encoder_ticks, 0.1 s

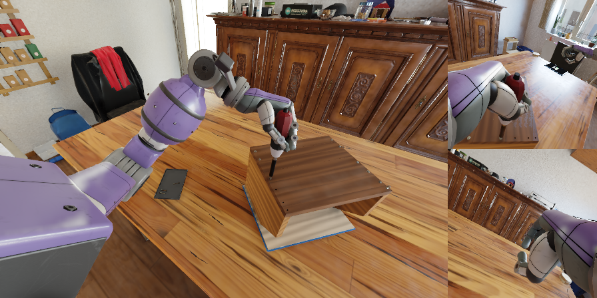R joints 26 68 11 121 49 -46 33, 539 -350 303, 51 13 -85, 86 0 51, 1, tips 18 35 107, 18 59 108, 6 43 74, -10 40 66. L joints 65 40 -12 111 93 -84 30, 459 105 339, -34 -65 -68, -86 50 -5, 0, tips 15 -42 123, 23 -49 124, 6 -44 121, -10 -44 55. Torso joints 433. Base. Head 35 40. Camera 155 49 565, 62 44 -65, 58 -81 0
2339,2818,2170,3421,2606,1524,2425,1,18,35,107,18,59,108,6,43,74,-10,40,66,2791,2497,1906,3309,3111,1094,2392,0,15,-42,123,23,-49,124,6,-44,121,-10,-44,55,433,0,0,2048,2451,2505

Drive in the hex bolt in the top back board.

2338,2818,2169,3421,2606,1525,2425,2,18,35,106,19,60,108,6,43,74,-10,40,66,2814,2499,1906,3308,3119,1084,2409,0,11,-68,110,20,-36,118,4,-28,108,-10,-43,56,433,0,0,2048,2450,2505
